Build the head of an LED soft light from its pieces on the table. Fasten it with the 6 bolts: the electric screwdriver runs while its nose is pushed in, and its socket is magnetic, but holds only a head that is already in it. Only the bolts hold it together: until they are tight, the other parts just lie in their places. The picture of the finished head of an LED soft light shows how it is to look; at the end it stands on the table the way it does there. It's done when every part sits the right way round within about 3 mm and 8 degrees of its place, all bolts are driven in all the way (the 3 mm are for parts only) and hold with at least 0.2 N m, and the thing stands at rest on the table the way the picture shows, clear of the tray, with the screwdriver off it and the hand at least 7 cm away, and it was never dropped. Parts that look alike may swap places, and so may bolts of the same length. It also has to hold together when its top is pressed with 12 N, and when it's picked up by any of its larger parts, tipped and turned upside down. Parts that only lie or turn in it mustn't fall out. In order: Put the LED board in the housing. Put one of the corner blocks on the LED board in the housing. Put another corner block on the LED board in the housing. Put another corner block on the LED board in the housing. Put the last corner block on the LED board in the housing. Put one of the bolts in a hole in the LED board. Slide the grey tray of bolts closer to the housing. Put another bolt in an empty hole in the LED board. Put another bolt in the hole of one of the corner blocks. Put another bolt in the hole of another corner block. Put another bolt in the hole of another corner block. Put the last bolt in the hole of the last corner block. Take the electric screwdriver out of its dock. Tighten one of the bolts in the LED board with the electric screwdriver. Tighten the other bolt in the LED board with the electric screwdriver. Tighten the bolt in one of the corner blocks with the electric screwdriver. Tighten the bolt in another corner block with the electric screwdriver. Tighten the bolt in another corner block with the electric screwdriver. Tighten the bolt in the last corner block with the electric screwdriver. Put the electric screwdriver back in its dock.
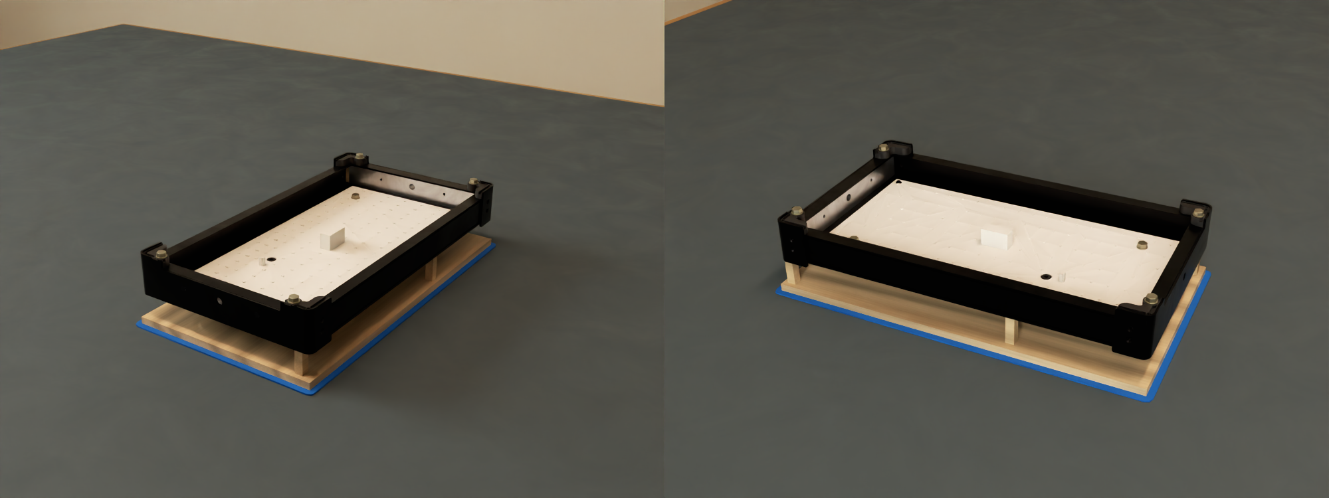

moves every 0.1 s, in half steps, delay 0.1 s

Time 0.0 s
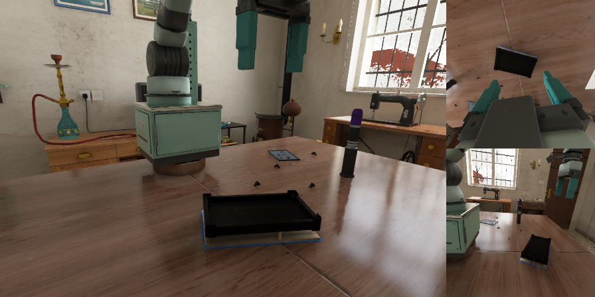C515 R520492348500600500416500446094e482403413

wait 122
R495500495500500500460
R482498487500502500460
R461498476500510500460
R434498466500522500464
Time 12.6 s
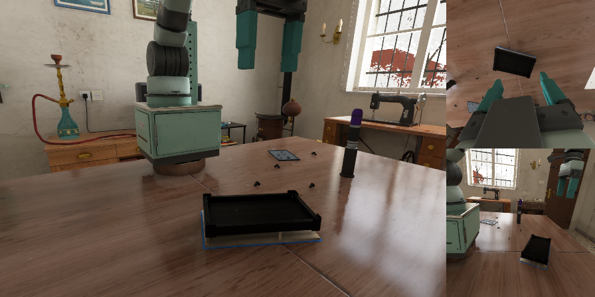C515 R518492346500600500415500447073e481403412

R414498465500532500500
R401500469500536500500
R397502473500536500500
R398504477500534500500
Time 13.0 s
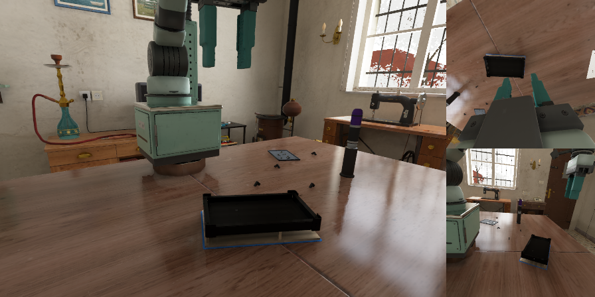C515 R500492339500600500405500468044e476403411

R394506480500534500500
R399510485500530500500
R395512487500530502500
R395514489500532502500
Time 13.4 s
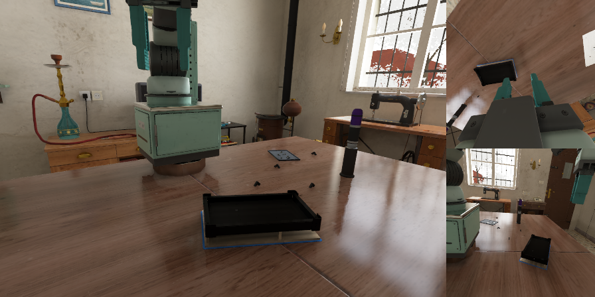C515 R478493334500600500400500491044e470402409

R399514489500530500500
R392518490500530500500
R396522491500530500500
R394526493500532500500
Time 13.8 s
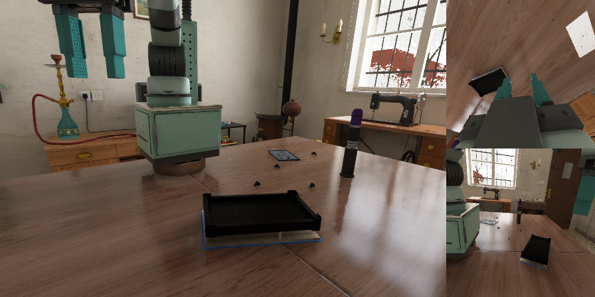C515 R456497332500600500401500514044e463403406

R398526493500530500500
R395530497500530500500
R399534499500528502500
R397538501500530502500
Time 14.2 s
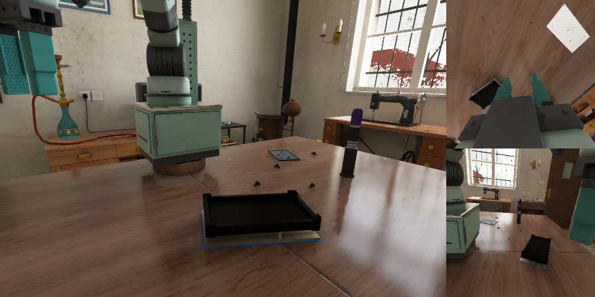C515 R434503331500600500406500535044e456406401

R399540499500530500500
R405544502500530500500
R409550503500530500500
R410554505500530500500
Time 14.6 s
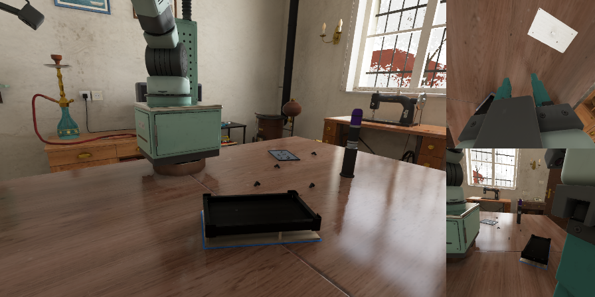C515 R413512331500600500416500555044e447412394

R410558507500530502500
R418562508498530502500
R420568508498530500500
R424572511500530500500
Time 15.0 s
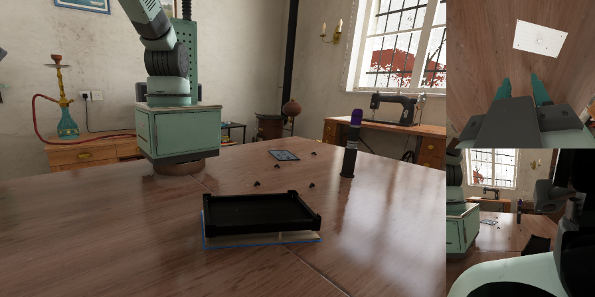C515 R395525332500600500431500572044e438421388

R432576512500530500500
R439582515500530502500
R445588518500528502500
R451592517500524500500
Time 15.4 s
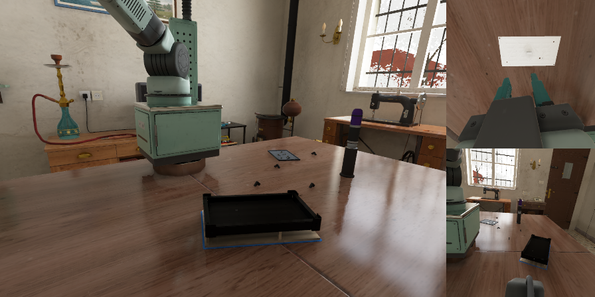C515 R381541335500600500448500585044e428433382

R461590519500520500500
R473576516498512502500
R484562512498506502500
R493540505500502500500
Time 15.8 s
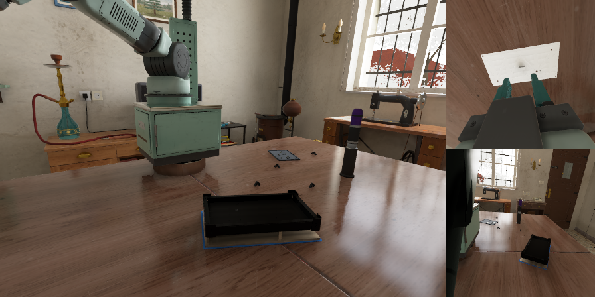C515 R373559338500600500459500591044e420446378

R498526502
hold
hold
hold
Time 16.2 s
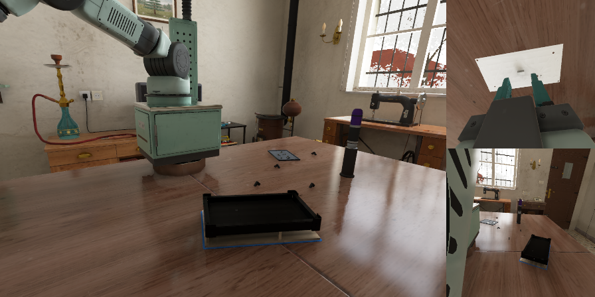C515 R373563338500600500459500591044e419450378

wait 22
R500506500500502500494
R500518502
R500526502500502500500
R500528502500502500495
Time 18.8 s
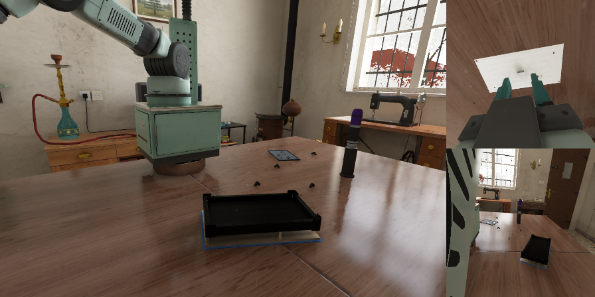C515 R373565339500600500460500592039e418451377

R500528500500502500500
R498526500
R498522500
R500520500
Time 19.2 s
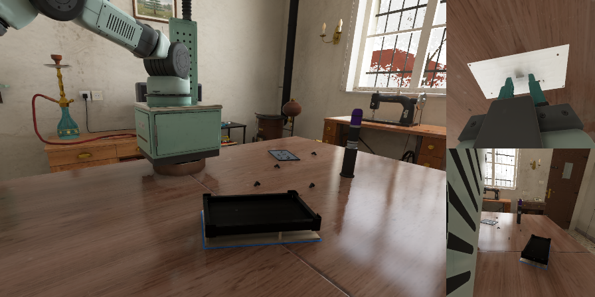C515 R372571339500600500461500592034e417455376

R500518500
hold
R500502500
R502500500500500500494
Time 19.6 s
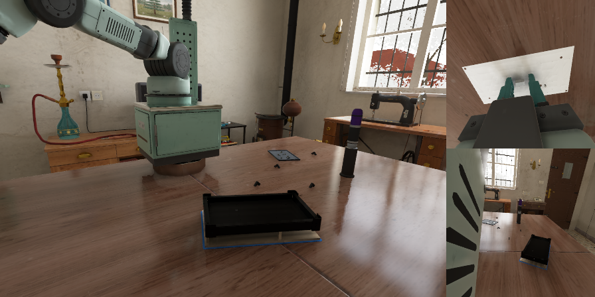C515 R372574339500600500461500592034e416458376

hold
hold
R500500500500500500494
hold
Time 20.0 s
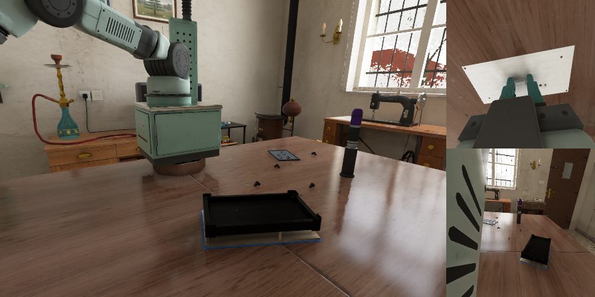C515 R372574339500600500461500592028e417458376

R500500500500500500494
hold
R500500500500500500494
hold
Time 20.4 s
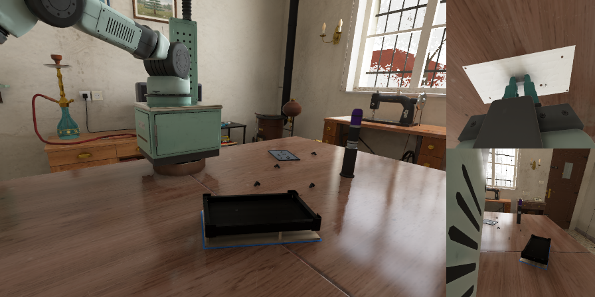C515 R372574339500600500461500592018e417458376

R500500500500500500494
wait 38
R500498500
R500490500
R500478500
R514466500500498500500
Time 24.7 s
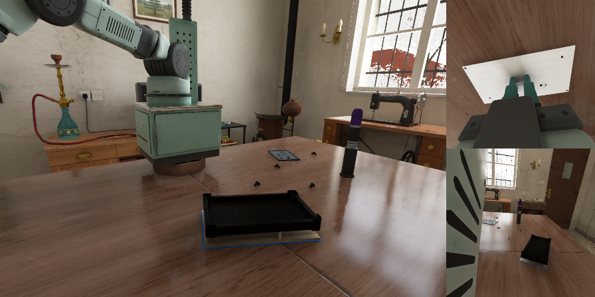C515 R372573339500600500461500592017e417457376

R534456505500494500500
R563458509500484500500
R587462515500476500500
R601470517500472500500
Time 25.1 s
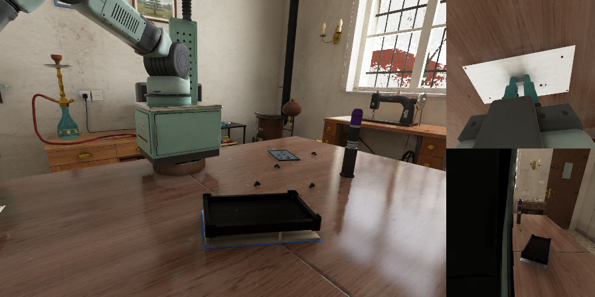C515 R382564340500600500454500589017e422447377

R606476520500470500500
R604482519502472498500
R604484519502474498500
R605486517500474500500
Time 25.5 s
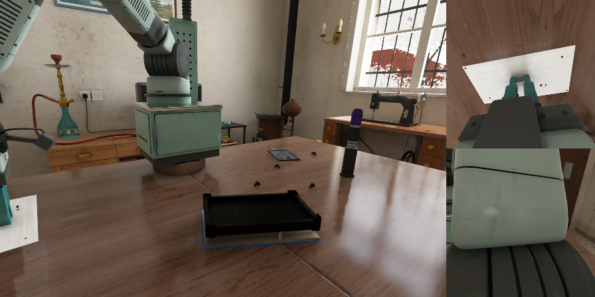C515 R404560345500600500437500578017e433435379

R606488520500474500500
R605490517500474500500
R605490517500474500500
R605492517502476500500
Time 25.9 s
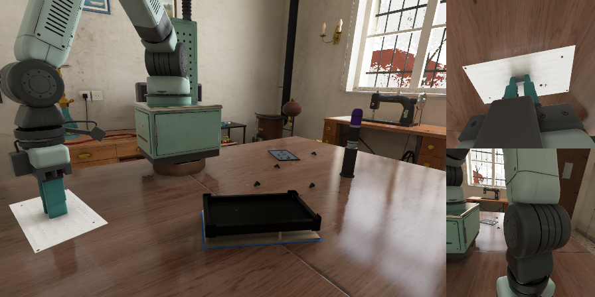C515 R426557349500600500423500564017e444427382

R607492518502476498500
R605494517500476498500
R605494517500474500500
R605496517500474500500
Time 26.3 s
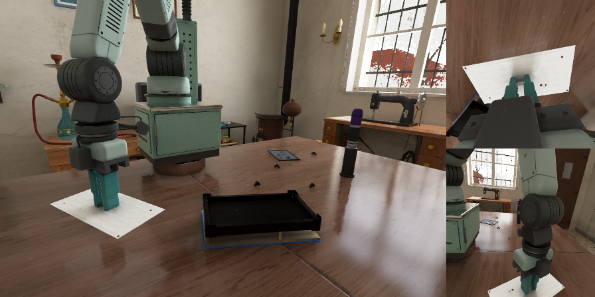C515 R448556353500600500413500549017e457423384

R609498516500476500500
R609498518500476500500
R607496518500474500500
R609496518500474498500
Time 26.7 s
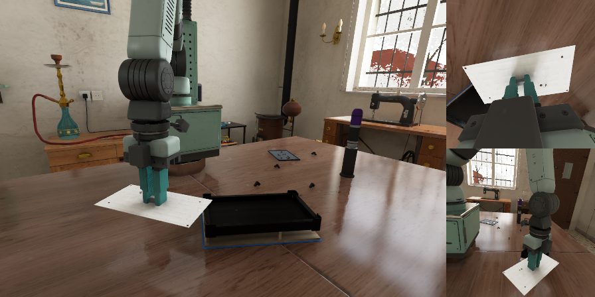C515 R471555357500600500405500532017e472421387

R606498520500474498500
R606500520500474500500
R609502518500472500500
R607502518500472500500
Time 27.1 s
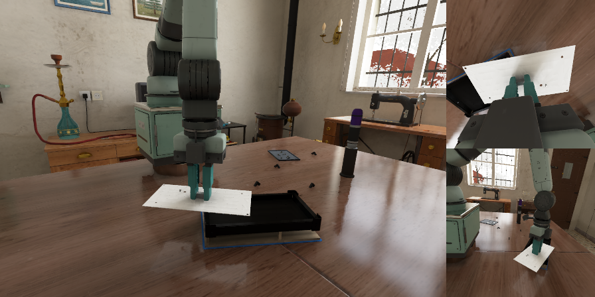C515 R493555361500600500401500514017e487421393

R607502518500470500500
R599502517500472500500
R588504517500476500500
R559510511500486498500
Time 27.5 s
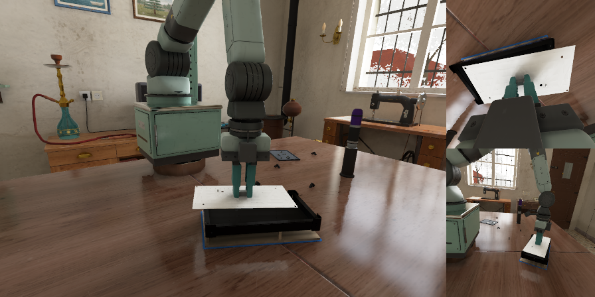C515 R515555365500600500400500493017e500424399

R529516506
R508520501
R502516500
R498510498
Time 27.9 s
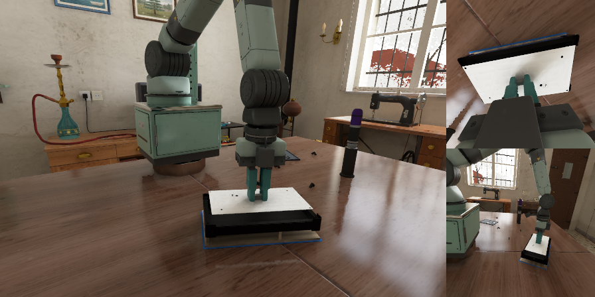C515 R521559366500600500401500489017e505427400

hold
hold
hold
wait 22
R502504500
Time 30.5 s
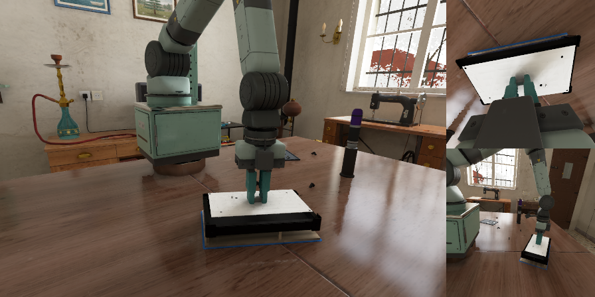C515 R521559366500600500401500489017e505428399

R502508500
R502516500
R502520500
R500524502
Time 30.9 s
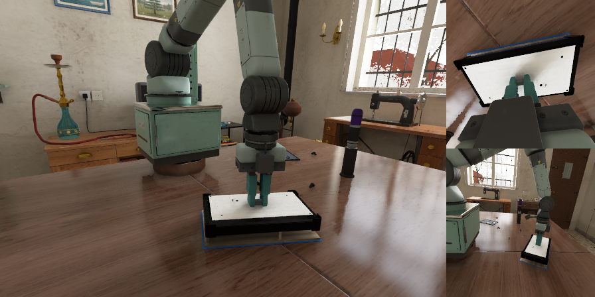C515 R521562366500600500401500489017e506429398

R500524502
R500516500
R500508500
hold
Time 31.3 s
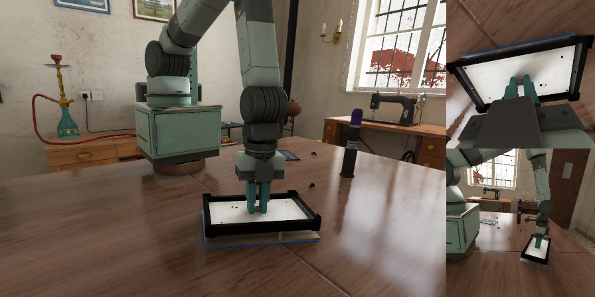C515 R521566366500600500401500489017e507433396

hold
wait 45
R500500500500500502500
R500502500
R500504500
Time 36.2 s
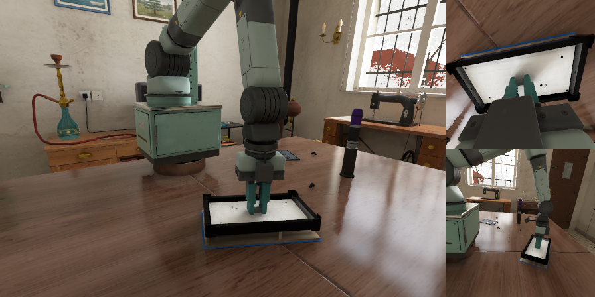C515 R521566366500600500401500489017e507433396

R500504500500500502500
R500504500
hold
hold
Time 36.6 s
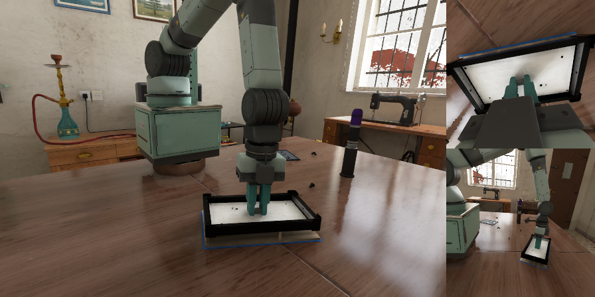C515 R521567366499600500401499489017e508434397

R500502500
hold
R500502500
hold
hold
R500502500
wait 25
R500498500
R500496502
R500494500
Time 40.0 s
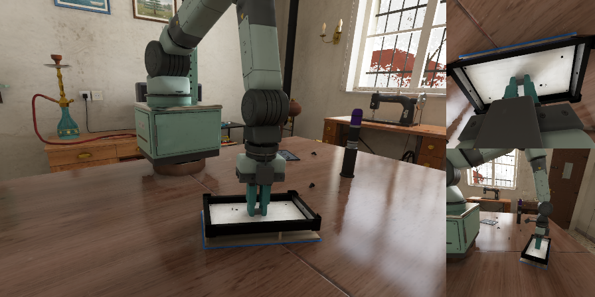C515 R521567366499600500401499489017e508434397

hold
hold
hold
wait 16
R500500500500500498500
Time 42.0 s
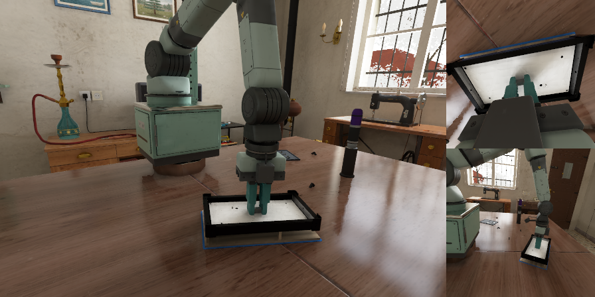C515 R521566366499600500401499489017e508433397

hold
hold
R500502500
R500504500
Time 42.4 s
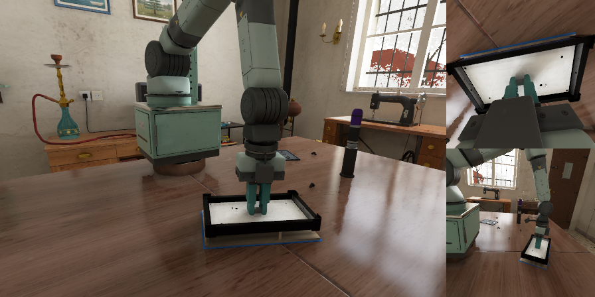C515 R521566366499600500401499489017e507433396

hold
hold
R500502500
hold
hold
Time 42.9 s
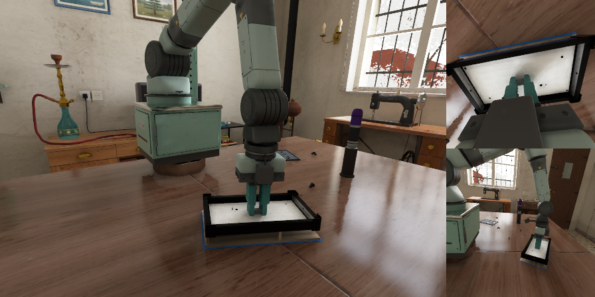C515 R521567366499600500401499489017e507434396

R500502502
hold
hold
R500502500
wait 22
R500502500500500500517
hold
hold
